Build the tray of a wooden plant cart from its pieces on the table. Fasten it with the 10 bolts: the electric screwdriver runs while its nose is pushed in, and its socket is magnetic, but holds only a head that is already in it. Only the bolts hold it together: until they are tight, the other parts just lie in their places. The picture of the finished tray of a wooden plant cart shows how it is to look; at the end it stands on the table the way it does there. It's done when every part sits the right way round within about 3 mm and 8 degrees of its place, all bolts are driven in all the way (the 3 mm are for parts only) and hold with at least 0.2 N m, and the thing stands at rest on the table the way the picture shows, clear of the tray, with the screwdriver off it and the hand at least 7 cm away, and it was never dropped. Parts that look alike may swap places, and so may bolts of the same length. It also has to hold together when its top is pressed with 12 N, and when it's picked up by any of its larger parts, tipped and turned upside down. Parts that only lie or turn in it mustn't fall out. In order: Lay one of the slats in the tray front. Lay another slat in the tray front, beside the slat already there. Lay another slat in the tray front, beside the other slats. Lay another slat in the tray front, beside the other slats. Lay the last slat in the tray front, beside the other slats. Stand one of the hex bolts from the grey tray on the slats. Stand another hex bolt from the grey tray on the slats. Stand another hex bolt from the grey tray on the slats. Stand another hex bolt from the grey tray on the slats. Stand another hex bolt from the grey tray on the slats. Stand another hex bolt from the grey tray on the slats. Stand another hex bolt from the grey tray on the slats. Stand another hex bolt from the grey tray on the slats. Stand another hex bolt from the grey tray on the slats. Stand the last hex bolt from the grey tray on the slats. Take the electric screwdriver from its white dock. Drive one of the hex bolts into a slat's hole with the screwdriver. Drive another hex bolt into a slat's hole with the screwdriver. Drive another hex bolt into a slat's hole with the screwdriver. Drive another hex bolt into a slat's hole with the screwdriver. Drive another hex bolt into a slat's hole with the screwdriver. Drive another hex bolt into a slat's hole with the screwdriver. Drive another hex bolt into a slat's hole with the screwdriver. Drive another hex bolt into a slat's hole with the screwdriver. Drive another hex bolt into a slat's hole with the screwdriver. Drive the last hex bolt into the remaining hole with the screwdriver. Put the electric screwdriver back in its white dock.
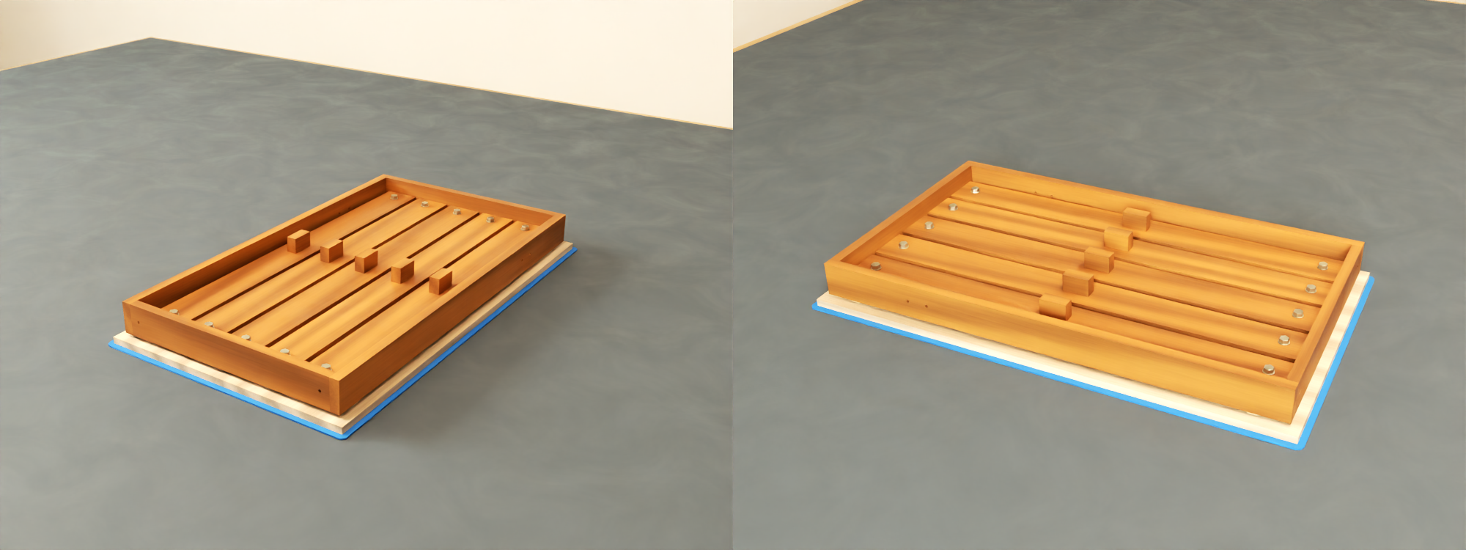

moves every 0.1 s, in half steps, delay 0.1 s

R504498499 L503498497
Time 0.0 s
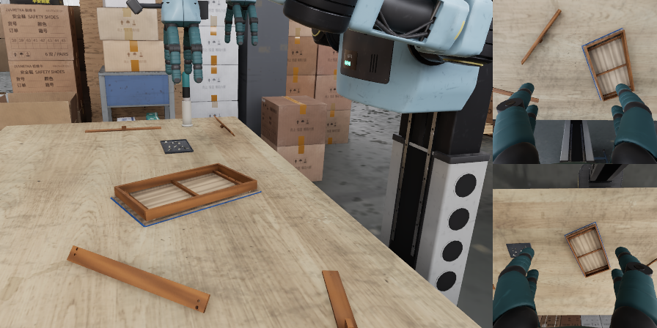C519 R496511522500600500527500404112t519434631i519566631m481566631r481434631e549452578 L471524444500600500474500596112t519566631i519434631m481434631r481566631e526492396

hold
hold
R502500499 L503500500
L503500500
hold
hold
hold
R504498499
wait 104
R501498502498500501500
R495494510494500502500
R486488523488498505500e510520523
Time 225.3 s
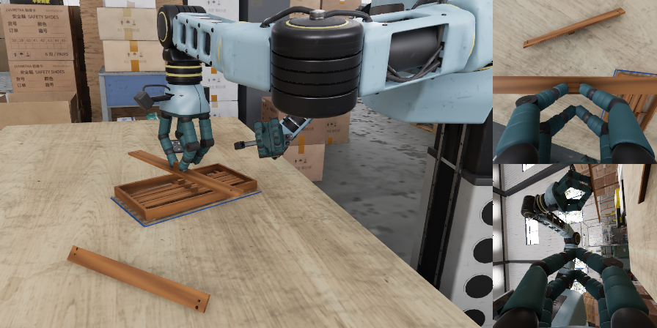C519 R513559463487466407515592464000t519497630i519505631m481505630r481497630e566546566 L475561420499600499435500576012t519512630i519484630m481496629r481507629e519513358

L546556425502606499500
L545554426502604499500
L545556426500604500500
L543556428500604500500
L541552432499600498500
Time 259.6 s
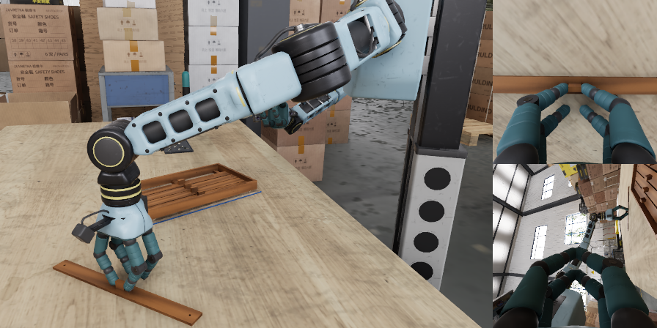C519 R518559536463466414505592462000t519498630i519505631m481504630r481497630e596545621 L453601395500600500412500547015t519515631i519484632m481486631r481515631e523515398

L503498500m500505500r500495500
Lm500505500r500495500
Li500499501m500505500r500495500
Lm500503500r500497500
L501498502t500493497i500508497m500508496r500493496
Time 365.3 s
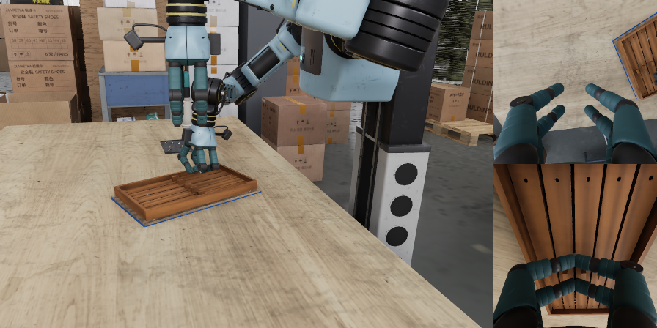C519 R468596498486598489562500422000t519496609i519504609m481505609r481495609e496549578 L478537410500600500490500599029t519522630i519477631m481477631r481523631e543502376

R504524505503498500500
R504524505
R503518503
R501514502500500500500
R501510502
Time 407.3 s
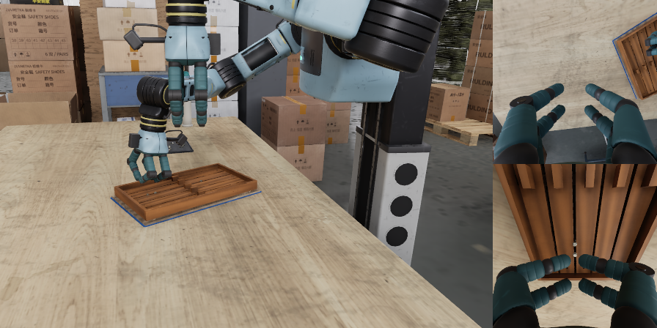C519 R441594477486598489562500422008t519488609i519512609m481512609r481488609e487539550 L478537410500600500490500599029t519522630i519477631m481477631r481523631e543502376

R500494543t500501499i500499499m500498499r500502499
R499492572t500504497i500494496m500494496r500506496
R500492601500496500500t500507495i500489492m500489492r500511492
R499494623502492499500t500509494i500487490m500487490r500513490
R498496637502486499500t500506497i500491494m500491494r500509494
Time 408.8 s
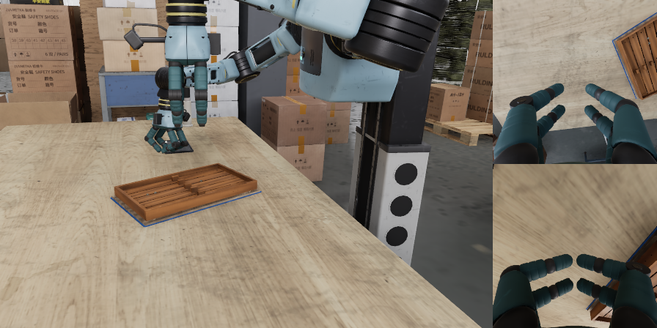C519 R441594540491599486586501449004t519490609i519510609m481510609r481490609e500535603 L478537410500600500490500599029t519522630i519477631m481477631r481523631e543502376

R502506645500468500500
R502506648500468500500
R499508647500466500500
R496506647500466500500
R495508646500468500500
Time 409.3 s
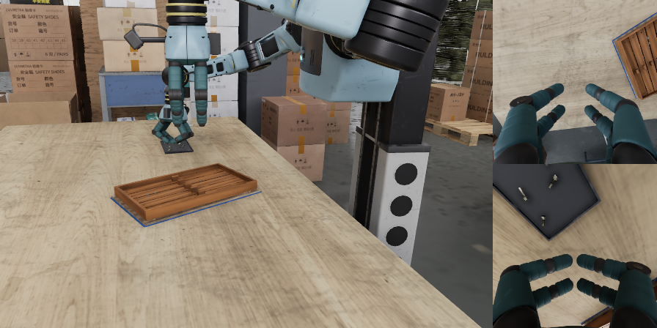C519 R442596568495599484595500469004t519490609i519510609m481510609r481490609e510527615 L478537410500600500490500599029t519522630i519477631m481477631r481523631e543502376

R495510634500470500500
R497512615498476501500
R500514585498480501500
R502514557
R502510530
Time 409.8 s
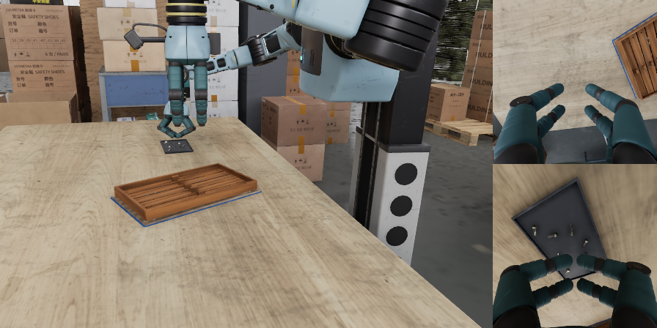C519 R441598593498598482599500488004t519490609i519510609m481510609r481490609e515523620 L478537410500600500490500599029t519522630i519477631m481477631r481523631e543502376

R502506514
hold
hold
hold
hold
hold
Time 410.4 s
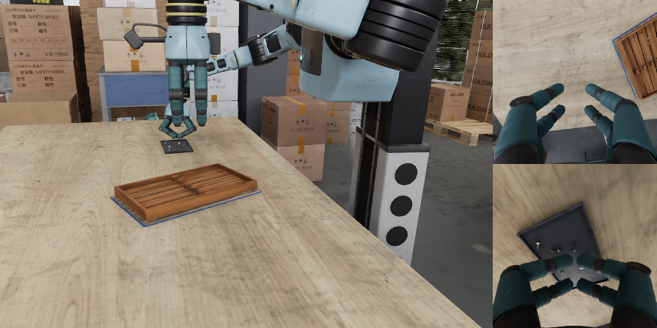C519 R442600597498598483600500490004t519490609i519510609m481510609r481490609e516523620 L478537410500600500490500599029t519522630i519477631m481477631r481523631e543502376

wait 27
R503500500
R501504502
R501508504502498499500
R501512504
R501512504
R503512503
R503512503
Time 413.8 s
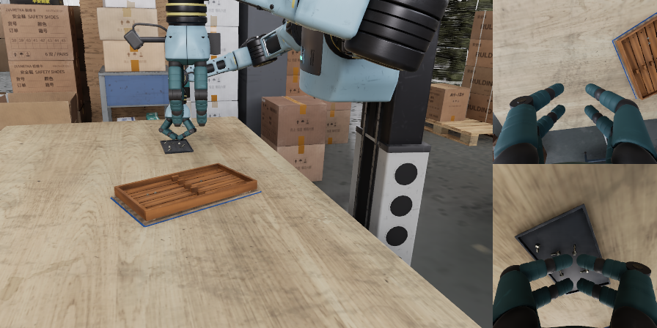C519 R441601597499599483600500491004t519490609i519510609m481510609r481490609e515524619 L478537410500600500490500599029t519522630i519477631m481477631r481523631e543502376

R504512502
R503510500
R503510500
R502508499
R500506500
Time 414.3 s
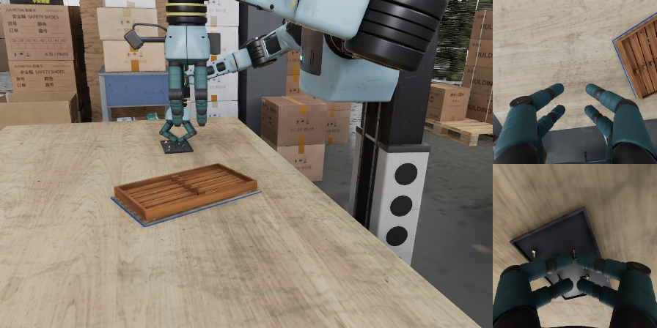C519 R442604597499599483600500491004t519490609i519510609m481510609r481490609e515525619 L478537410500600500490500599029t519522630i519477631m481477631r481523631e543502376

R500504500
R500504500
R501504502
R501506502
hold
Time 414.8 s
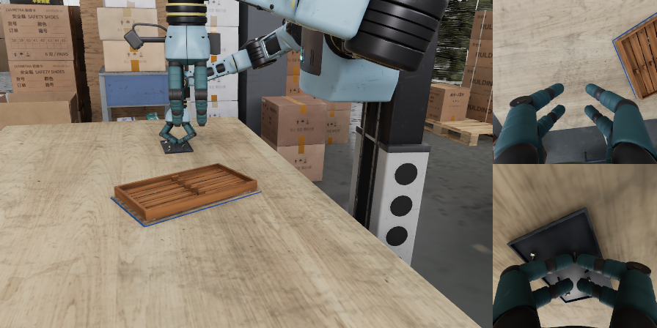C519 R441605598499599483600499491004t519490609i519510609m481510609r481490609e514526618 L478537410500600500490500599029t519522630i519477631m481477631r481523631e543502376

R502504499
R503498500
hold
hold
R500498500
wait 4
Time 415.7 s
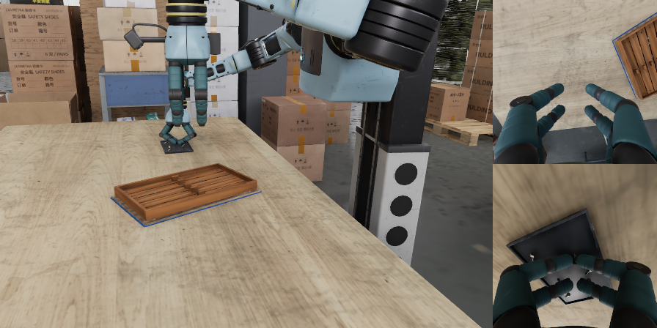C519 R441606598499599483600500491004t519490609i519510609m481510609r481490609e514526618 L478537410500600500490500599029t519522630i519477631m481477631r481523631e543502376

Rt500504500i500497500m500497500r500503500
R503500500t500505500i500495500m500495500r500505500
Rt500505500r500505500
Rt500501499i500499499m500499499r500501499
Rt500504497i500494496m500494496r500506496
R502502499t500508494i500488491m500488491r500512491
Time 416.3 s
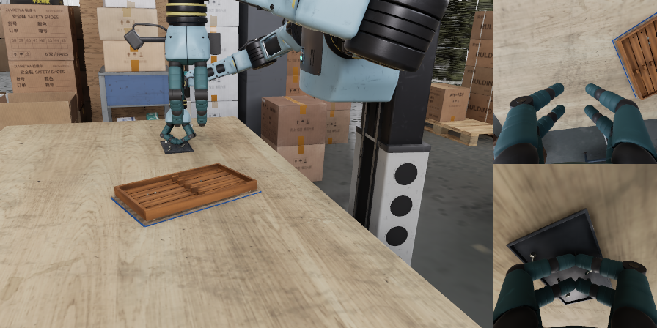C519 R441606598499599483600500491000t519494609i519507609m481507609r481493609e514526618 L478537410500600500490500599029t519522630i519477631m481477631r481523631e543502376

R502500499t500510491i500485487m500485487r500515487
R502498499t500509493i500487489m500486488r500514488
R502496499
R503492500
R503488500i500486488
R502482499
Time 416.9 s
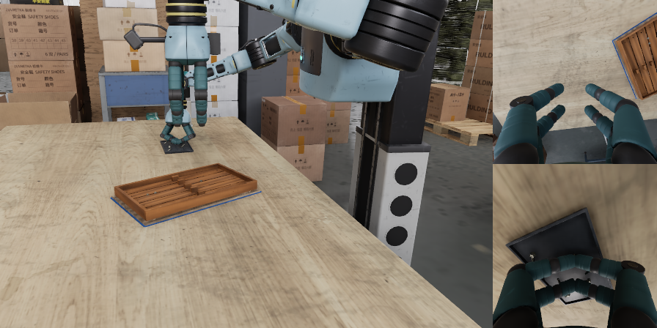C519 R441605598499599483600500491000t519496608i519505608m481505608r481495608e514526618 L478537410500600500490500599029t519522630i519477631m481477631r481523631e543502376

R502476496
R502472496
R503472495
R502478496
hold
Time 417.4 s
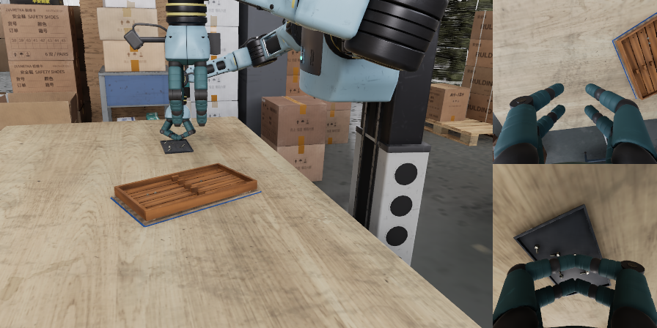C519 R441601597499599483600500491000t519495608i519505608m481505608r481495608e515524619 L478537410500600500490500599029t519522630i519477631m481477631r481523631e543502376

hold
R502496499
hold
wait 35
R502498499
R503492492
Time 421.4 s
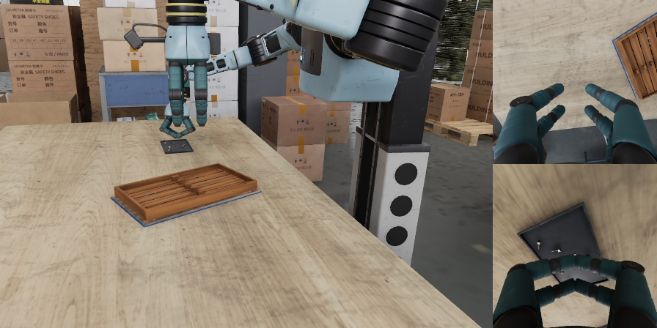C519 R441600597499599483600500491000t519495608i519505608m481505608r481495608e515524619 L478537410500600500490500599029t519522630i519477631m481477631r481523631e543502376

R507486481
R514480464501502502500
R522476446501506502500
R531474423500512500500
R536474405500518500500
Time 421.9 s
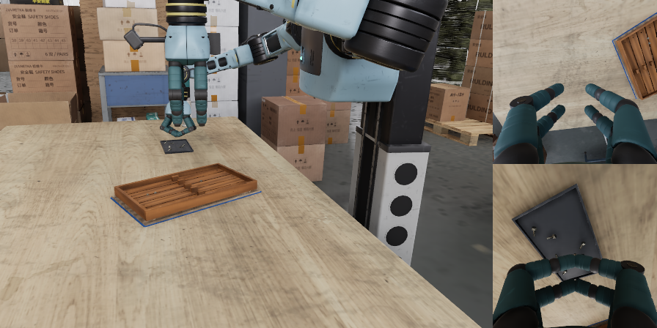C519 R443597591498599484599500490000t519495608i519505608m481505608r481495608e516523620 L478537410500600500490500599029t519522630i519477631m481477631r481523631e543502376

R542480387500524500500
R545488378500528500500
R546492377500530500500
R548494376499532498500
R547496374499532498500
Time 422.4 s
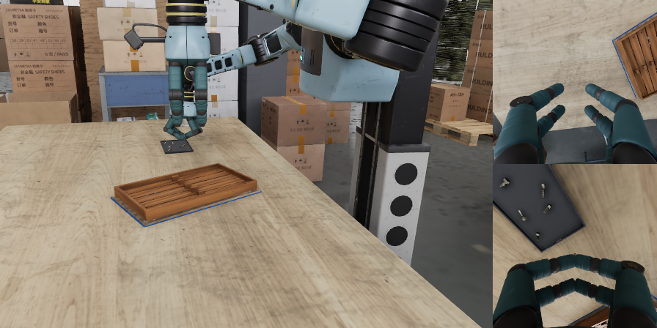C519 R450594569495599485596501473000t519495608i519505608m481505608r481495608e516523620 L478537410500600500490500599029t519522630i519477631m481477631r481523631e543502376

R547496374499532498500
R544496377500532500500
R542496378500532500500
R541494377498532501500
R542494375498532501500
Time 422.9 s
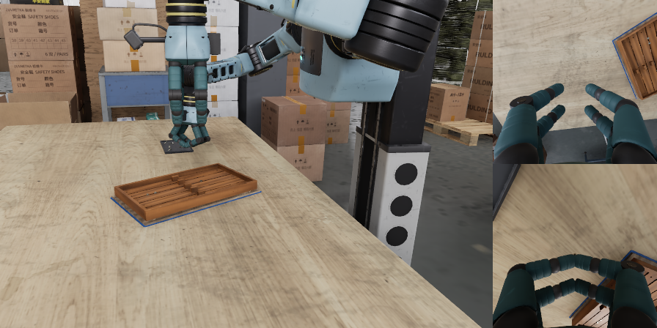C519 R458593545492599487588501453000t519495608i519505608m481505608r481495608e511531614 L478537410500600500490500599029t519522630i519477631m481477631r481523631e543502376

R544496374497532500500
R547498374498534501500
R545500373498534501500e461550407
R545500375497534503500
R542502384497530503500
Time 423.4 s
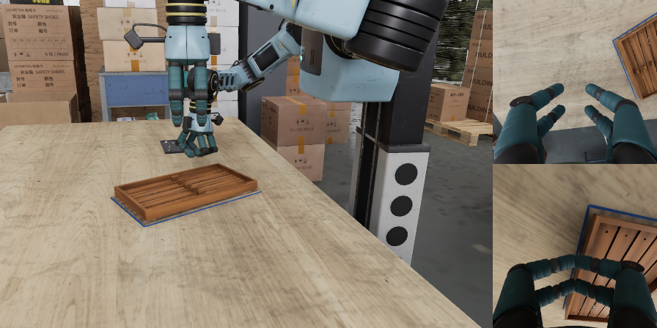C519 R466593520489599489575501434000t519495608i519505608m481505608r481495608e503542599 L478537410500600500490500599029t519522630i519477631m481477631r481523631e543502376

R539506396497526503500
R533508416497522500500
R525510438497516500500
R517510461497510500500
R510510481498506501500
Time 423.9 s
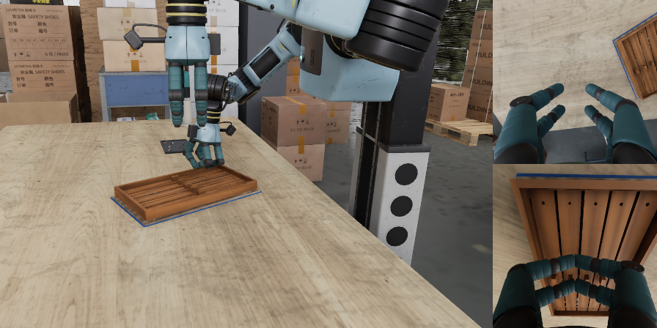C519 R472595502487599489564500423000t519496608i519505608m481505608r481495608e498549582 L478537410500600500490500599029t519522630i519477631m481477631r481523631e543502376

hold
hold
hold
R501500502
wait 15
R501500502
R500506503
R498516504
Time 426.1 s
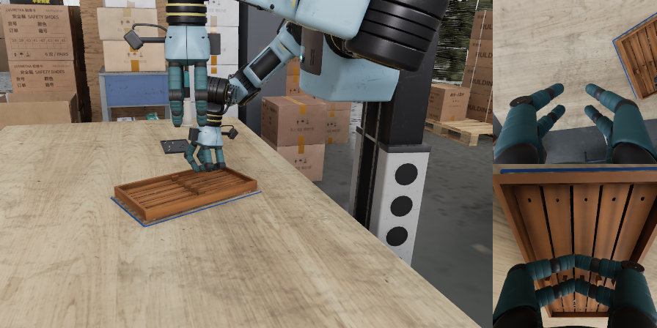C519 R472596500486598489562500422000t519496608i519505608m481505608r481495608e499550580 L478537410500600500490500599029t519522630i519477631m481477631r481523631e543502376

R497522505
R498524504
R500520503500500500500
R500514503
R500510503
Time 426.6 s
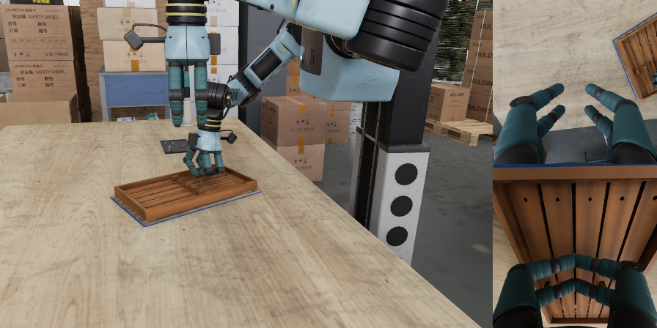C519 R472599500486598489562500422000t519496608i519505608m481505608r481495608e499551580 L478537410500600500490500599029t519522630i519477631m481477631r481523631e543502376

hold
hold
R501500502
hold
hold
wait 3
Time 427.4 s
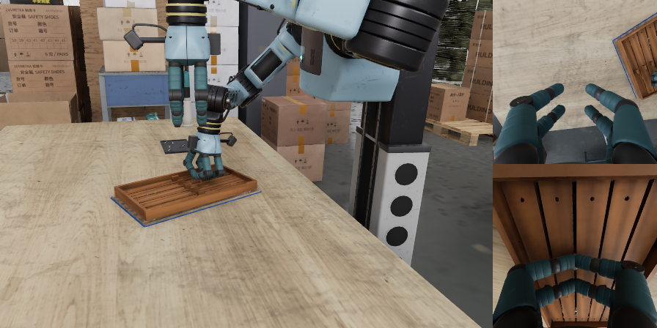C519 R471601500486598489562500422000t519496608i519505608m481505608r481495608e500551580 L478537410500600500490500599029t519522630i519477631m481477631r481523631e543502376

hold
Rt500507495i500490491m500490492r500510492
Rt500502498i500496497m500496497r500504497
Rt500499500i500501500m500501500r500499500
Rt500496500i500503500m500503500r500497500
Rt500494500i500506500m500505500r500495500
Rt500494500i500506500m500505500r500495500
hold
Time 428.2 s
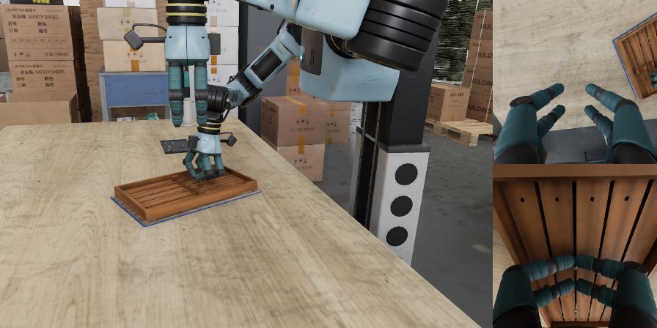C519 R471601500486598489562500422002t519491608i519509608m481509609r481491609e500551580 L478537410500600500490500599029t519522630i519477631m481477631r481523631e543502376

hold
hold
Rm500501500r500499500
hold
hold
Rt500499501i500501501
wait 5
R501496502
R501488502
R501478502
R498470501
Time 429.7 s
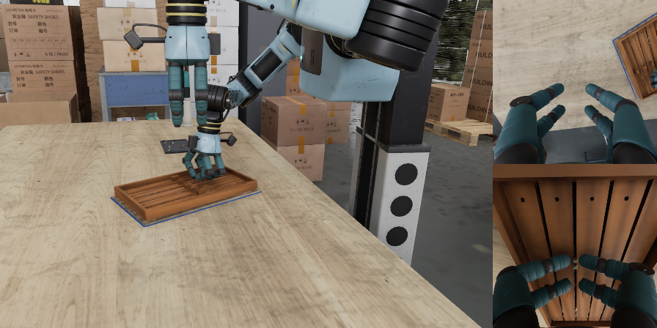C519 R471600500486598489562500422009t519487609i519513609m481512609r481488609e500551580 L478537410500600500490500599029t519522630i519477631m481477631r481523631e543502376

R496464498
R493464495
hold
R497484497
hold
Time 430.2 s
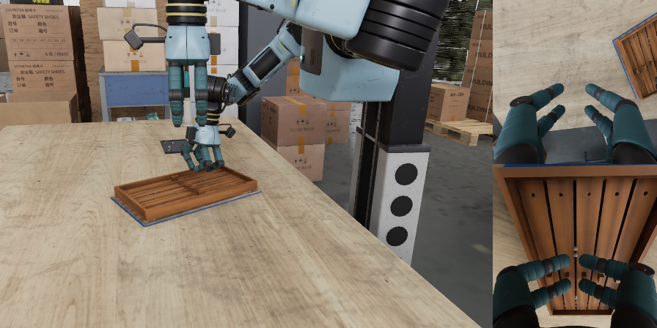C519 R470594500486598489562500422009t519487609i519513609m481513609r481488609e498550579 L478537410500600500490500599029t519522630i519477631m481477631r481523631e543502376

hold
hold
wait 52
R499500508
R496498520
R489496539500498500500t500502499i500498499m500498499r500502499
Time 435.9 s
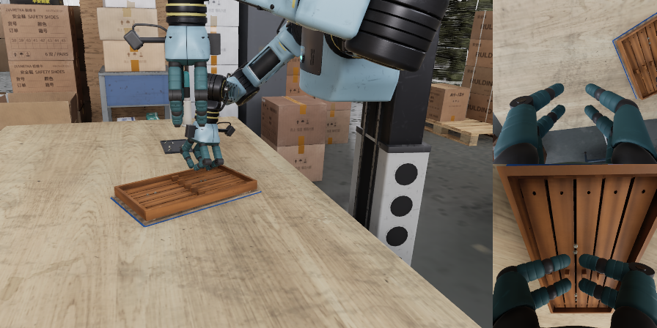C519 R470594500486598489562500422009t519487609i519513609m481513609r481488609e498550579 L478537410500600500490500599029t519522630i519477631m481477631r481523631e543502376

R483494565500496500500t500505497i500493495m500493496r500507496
R474494589503486500500t500508494i500488491m500489492r500512492
R467496608506472500500t500508494i500487491m500487491r500513491
R464498619510448499500t500498502i500503503m500503503r500497503
R460498628514424498500t500497504i500505505
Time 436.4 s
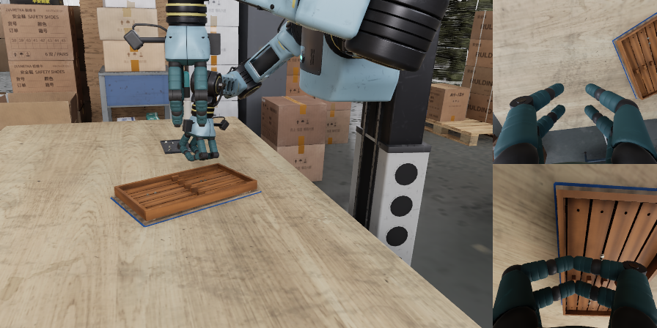C519 R466593514487599489569501428000t519493605i519504604m481506605r481495605e500546590 L478537410500600500490500599029t519522630i519477631m481477631r481523631e543502376

R460500631514404498500
R459502629516396497500m500502502
R459504626513392497500
R459504623512392495500
R461502622510390496500
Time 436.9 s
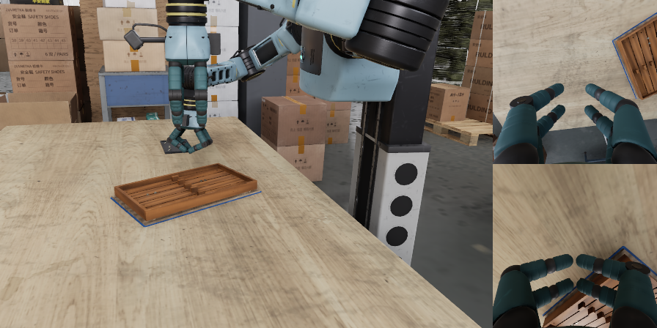C519 R459594538495600493599504484003t519490609i519509609m481510609r481490609e504535606 L478537410500600500490500599029t519522630i519477631m481477631r481523631e543502376

R462502621509390495500i500501500
R462504621508390493500
R464508619505390493500
R464508619503390492500
R464508619501390492500
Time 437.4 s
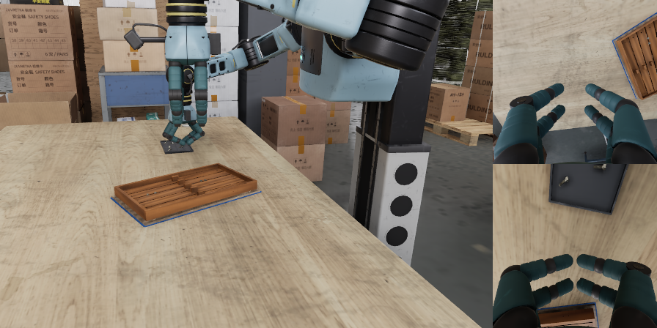C519 R452595562503600497584499554004t519490609i519510609m481510609r481490609e507527613 L478537410500600500490500599029t519522630i519477631m481477631r481523631e543502376

R462506621499388490500
R461506625498386489500
R462506626495386488500
R462508624495388488500
R466510613494400490500
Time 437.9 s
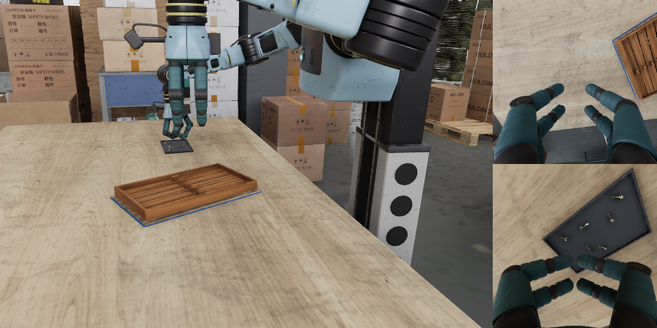C519 R445596586512599501524496597004t519490609i519510609m481510609r481490609e507523615 L478537410500600500490500599029t519522630i519477631m481477631r481523631e543502376

R472514596495414491500
R481514572496436493500
R489514545499458496500
R494510524
R499506508500490500500
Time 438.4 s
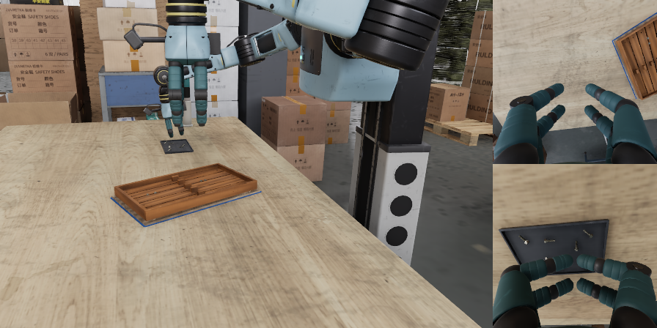C519 R441599603517598504476500597004t519490609i519510609m481510609r481490609e504524613 L478537410500600500490500599029t519522630i519477631m481477631r481523631e543502376

hold
hold
hold
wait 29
R500500500500502500500
R499506498500504500500
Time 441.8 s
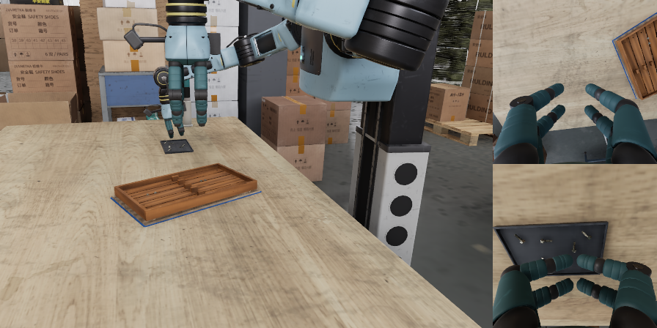C519 R441600603517599505473500596004t519490609i519510609m481510609r481490609e504524612 L478537410500600500490500599029t519522630i519477631m481477631r481523631e543502376

R497510497500508500500
R499512496503510500500
R500512497
R500512497
R502512499
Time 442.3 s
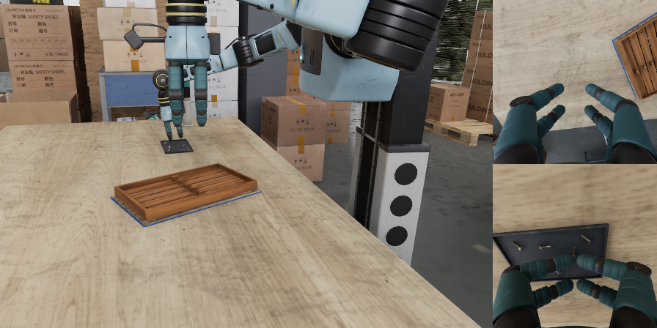C519 R440602603517598505478499597004t519490609i519510609m481510609r481490609e503525611 L478537410500600500490500599029t519522630i519477631m481477631r481523631e543502376

R500512500
R503510500
R503510500
R504508502
R504506502
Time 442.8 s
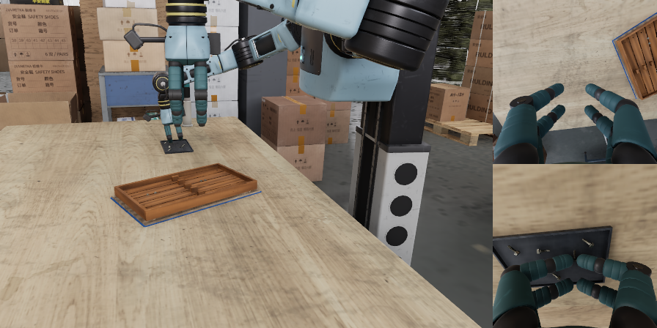C519 R440604603517598505478499598004t519490609i519510609m481510609r481490609e502526610 L478537410500600500490500599029t519522630i519477631m481477631r481523631e543502376

R503506500
R503506500
hold
R503504500
R503504500
